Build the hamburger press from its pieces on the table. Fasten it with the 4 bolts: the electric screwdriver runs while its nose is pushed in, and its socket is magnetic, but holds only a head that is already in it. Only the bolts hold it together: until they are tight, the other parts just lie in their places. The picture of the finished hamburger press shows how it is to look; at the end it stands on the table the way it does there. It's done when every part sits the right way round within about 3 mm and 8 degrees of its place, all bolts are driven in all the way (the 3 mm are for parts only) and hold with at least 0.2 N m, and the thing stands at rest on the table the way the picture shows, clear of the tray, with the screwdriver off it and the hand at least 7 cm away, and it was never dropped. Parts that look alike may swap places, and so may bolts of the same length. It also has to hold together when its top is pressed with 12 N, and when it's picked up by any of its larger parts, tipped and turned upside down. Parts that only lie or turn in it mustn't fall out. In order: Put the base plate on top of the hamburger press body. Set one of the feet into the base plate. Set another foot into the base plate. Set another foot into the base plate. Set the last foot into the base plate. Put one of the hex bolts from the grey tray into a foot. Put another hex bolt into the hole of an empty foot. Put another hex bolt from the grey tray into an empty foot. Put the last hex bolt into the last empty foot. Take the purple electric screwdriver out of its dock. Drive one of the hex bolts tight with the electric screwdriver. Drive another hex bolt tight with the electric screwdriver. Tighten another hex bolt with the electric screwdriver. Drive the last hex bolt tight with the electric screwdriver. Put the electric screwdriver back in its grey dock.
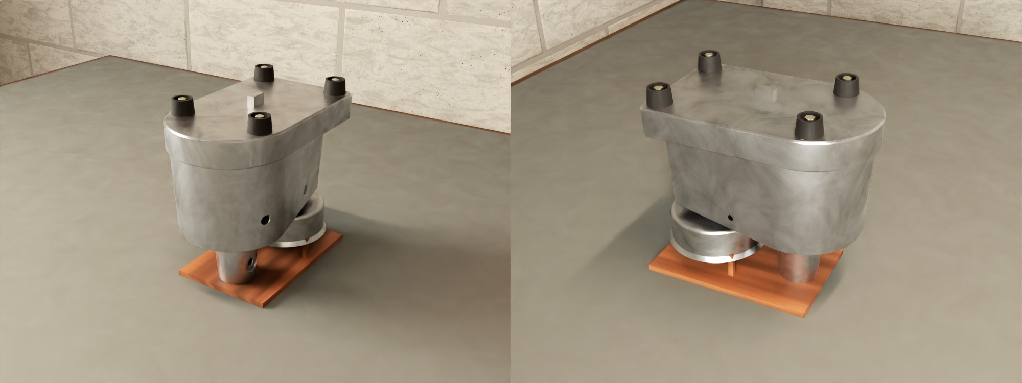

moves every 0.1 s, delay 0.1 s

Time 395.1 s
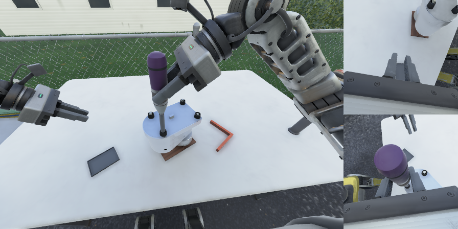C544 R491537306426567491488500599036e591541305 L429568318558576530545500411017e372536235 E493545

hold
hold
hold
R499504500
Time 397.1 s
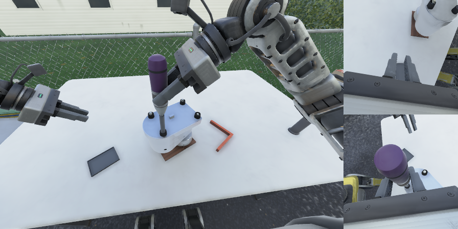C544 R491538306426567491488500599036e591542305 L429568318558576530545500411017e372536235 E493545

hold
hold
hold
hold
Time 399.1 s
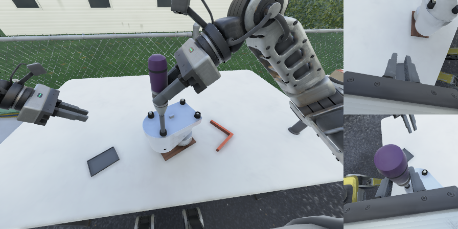C544 R491538305426567491488500599036e590544305 L429568318558576530545500411017e372535235 E493545

hold
hold
hold
hold
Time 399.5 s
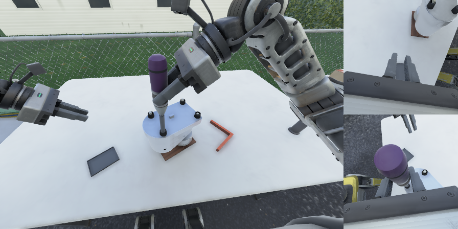C544 R491538306426566491488500599036e590544305 L429568318558576530545501411017e372536235 E493545

hold
hold
hold
hold
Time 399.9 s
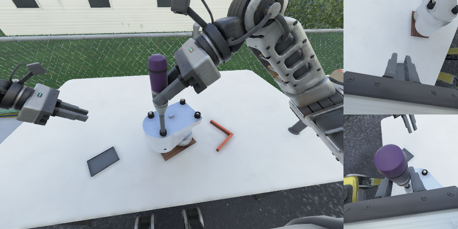C544 R491538306426566491488500599036e590544305 L429568318558576530545500411017e372536235 E493545

hold
hold
hold
hold
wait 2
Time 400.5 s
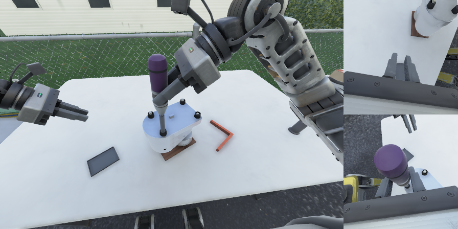C544 R491538306426566491488500599036e590544305 L429568318558576530545500411017e372536235 E493545

hold
hold
hold
hold
hold
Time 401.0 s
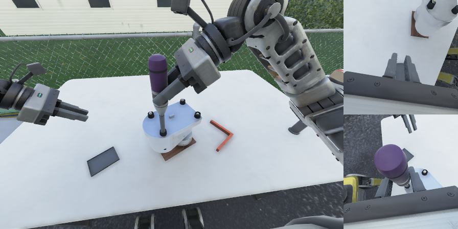C544 R491538306426566491488500599036e590544305 L429568318558576530545500411017e372536235 E493545

hold
hold
hold
hold
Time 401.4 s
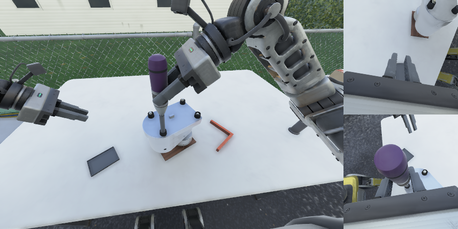C544 R491538306426566491488500599036e590544305 L429568318558576530545500411017e372536235 E493545

hold
hold
hold
hold
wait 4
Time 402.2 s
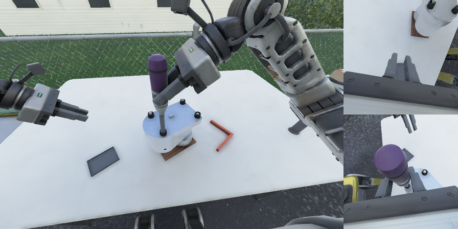C544 R491538306426566491488500599036e590544305 L429568318558576530545500411017e372536235 E493545

hold
hold
hold
hold
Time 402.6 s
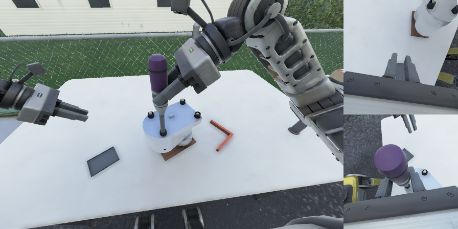C544 R491538306426566491488500599036e590544305 L429568318558576530545500411017e372536235 E493545

hold
hold
hold
hold
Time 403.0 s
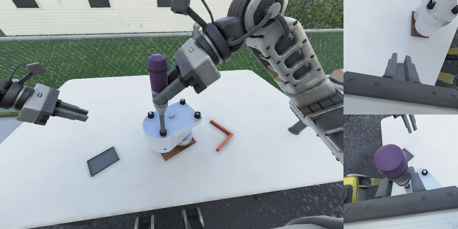C544 R491538306426566491488500599036e590544305 L429568318558576530545500411017e372536235 E493545

R498503500
R498501500
R498496501500500500500
R496490502500500499500
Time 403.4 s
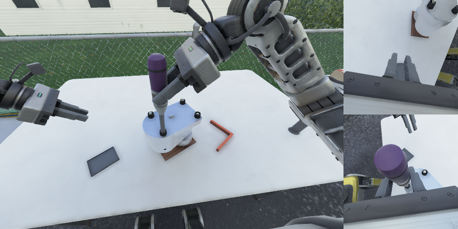C544 R491538305426567491488500599036e590544305 L429568318558576530545500411017e372536235 E493545

R491486504501500497500
R484481508502500494500
R475486513502500490500
R465492519502500487500
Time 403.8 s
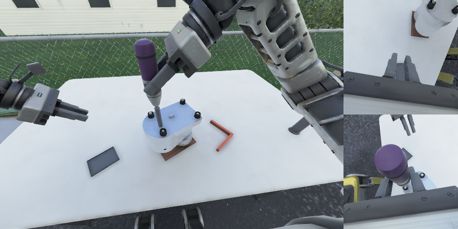C544 R486532308432573492488500599036e583537309 L429568318558576530545500411017e372536235 E493545

R459498522502500485500
R458501522502501485500
R461503520502501487500
R466504518502500489500
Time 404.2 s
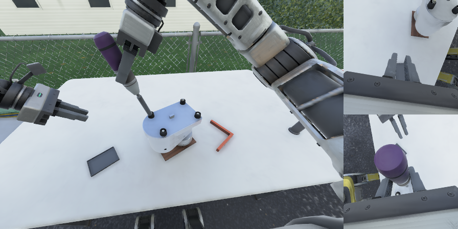C544 R468532317450586494488500599036e560524315 L429568318558576530545500411017e372535235 E493545

R475505514502500491500
R484504509502500495500
R492502504501500498500
hold
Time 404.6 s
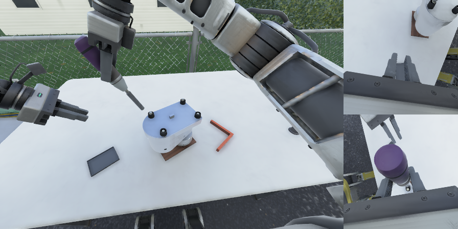C544 R458534322460592496488499599036e544517313 L429568318558576530545500411017e372535235 E493545

hold
hold
hold
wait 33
R505502500
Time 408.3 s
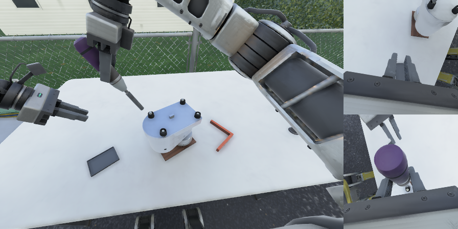C544 R458534322461592496488500599036e543517313 L429568318558576530545500411017e372535235 E493545

R513508500
R515510501
R509506500
R503503499
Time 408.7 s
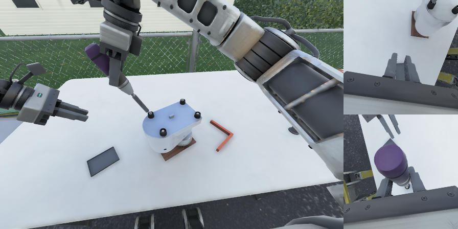C544 R463538323460592496488499599036e547519314 L429568318558576530545500411017e372535235 E493545

R501502500
R502501501
R503500500
R503499500
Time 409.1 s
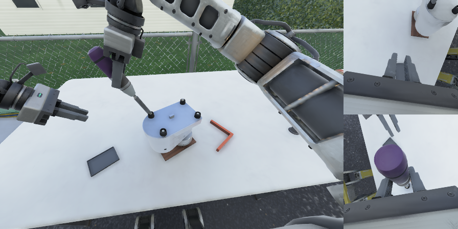C544 R463539323461592496488500599036e549520314 L429568318558576530545500411017e372535235 E493545

R503499500
R503499500
R503499500
R503499500
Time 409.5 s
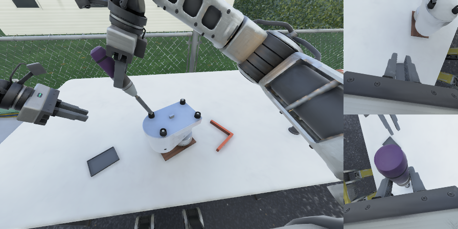C544 R465539323461592496488500599036e550521314 L429568318558576530545500411017e372535235 E493545

R502498500
R505497500499500503500
R510495501499500508500
R515494501499500511500
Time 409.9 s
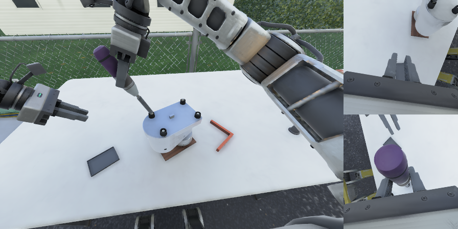C544 R466538323457590495488500599036e552521314 L429568318558576530545500411017e372535235 E493545

R515494502498500512500
R515495502498500512500
R515497502498500512500
R516498501498500512500
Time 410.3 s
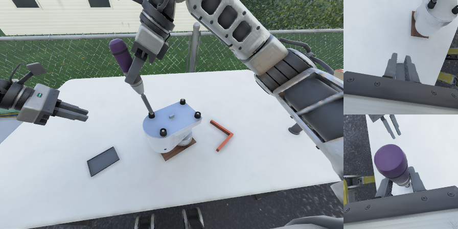C544 R473536324441580493488500599036e564528314 L429568318558576530545500411017e372535235 E493545

R516498502498500511500
R517499502498500512500
R519500502498500515500
R521502502497499517500
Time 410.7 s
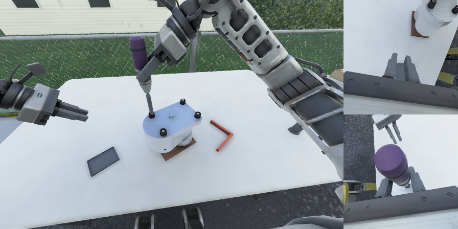C544 R480535325426567492488499599036e576538312 L429568318558576530545500411017e372535235 E493545

R522504502497499517500
hold
R494502500500500496500
R481500499501500487500
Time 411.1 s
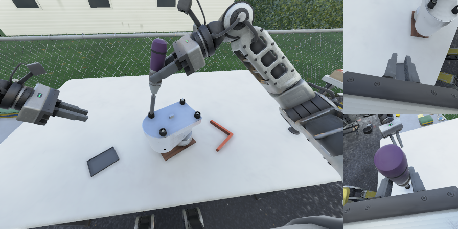C544 R486536326415551490488500599036e587549305 L429568318558576530545500411017e372535235 E493545

R477501498501500484500
R482501498501500488500
hold
hold
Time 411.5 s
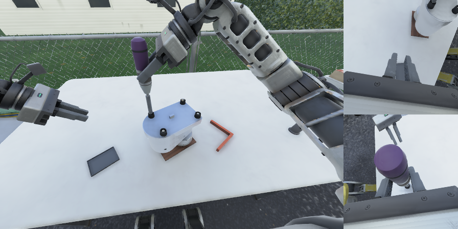C544 R479536325427567491488500599036e577539311 L429568318558576530545500411017e372536235 E493545

R500501500
R499501500500500500500
hold
hold
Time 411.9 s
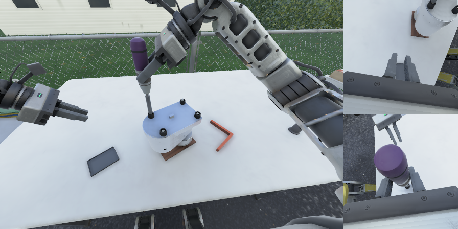C544 R479536325426567491488500599036e576539311 L429568318558576530545500411017e372535235 E493545

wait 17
R500501500
R500503500
hold
R499503500
R499504500
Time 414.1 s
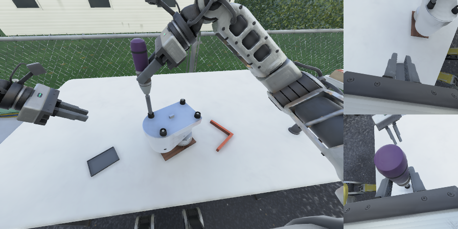C544 R479536325426567491488500599036e576539311 L429568318558576530545500411017e372536235 E493545

hold
hold
R500504500
hold
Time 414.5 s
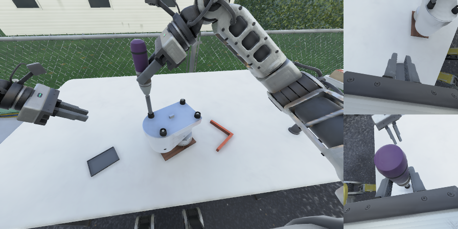C544 R479536325426567491488500599036e577540311 L429568318558576530545500411017e372536235 E493545

R499504500
R499504500
hold
R499504500
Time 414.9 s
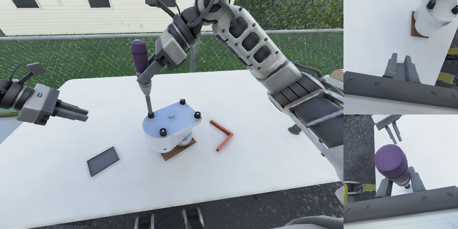C544 R479537325426567491488499599036e577540311 L429568318558576530545500411017e372536235 E493545

hold
R499504500
R499505500
hold
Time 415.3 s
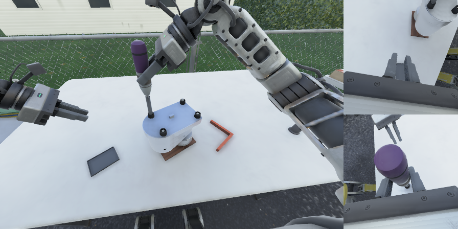C544 R479537325426567492488499599036e577540311 L429568318558576530545500411017e372536235 E493545

hold
hold
hold
R499504500
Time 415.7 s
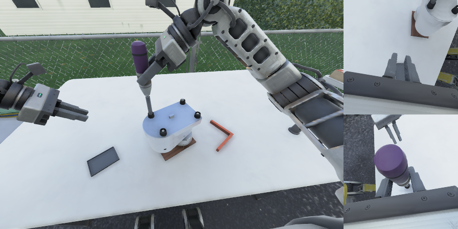C544 R479537325426567492488499599036e577540311 L429568318558576530545500411017e372536235 E493545

R499505500
hold
hold
hold
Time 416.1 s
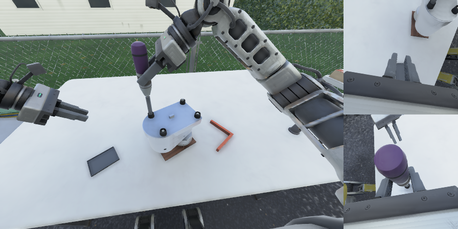C544 R479537325426567492488499599036e577540311 L429568318558576530545500411017e372536235 E493545

hold
R499505500
hold
hold
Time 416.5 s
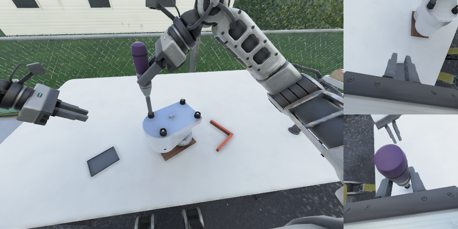C544 R479538325426567492488499599036e577540311 L429568318558576530545500411017e372536235 E493545

hold
hold
R499505500
hold
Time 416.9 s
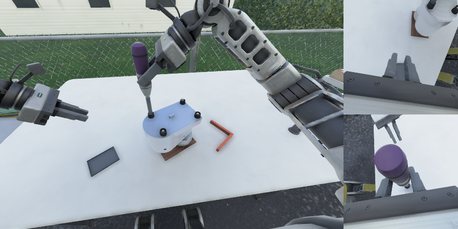C544 R479538325426567492488499599036e577541311 L429568318558576530545500411017e372536235 E493545

hold
hold
hold
hold
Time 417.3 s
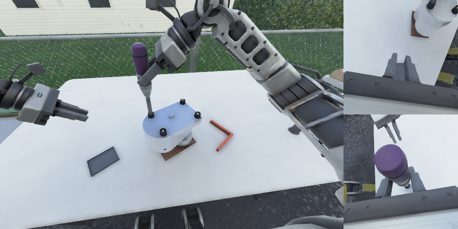C544 R479538325426567492488499599036e577541311 L429568318558576530545500411017e372536235 E493545

hold
hold
hold
hold
